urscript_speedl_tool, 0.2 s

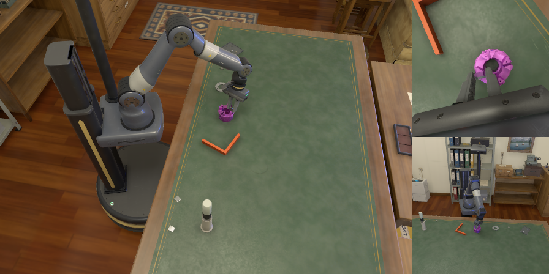R 131 1126 1008, -15 97 -20, -80 0 60, 22. Base. Camera 1205, 0 80 59, 100 0 0

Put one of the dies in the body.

speedl(in_tool([-0.005, 0.000, 0.008, 0.00, 0.00, 0.00]), a=5)
rq_move(255)
set_base([0.000, 0.000, 0.00])
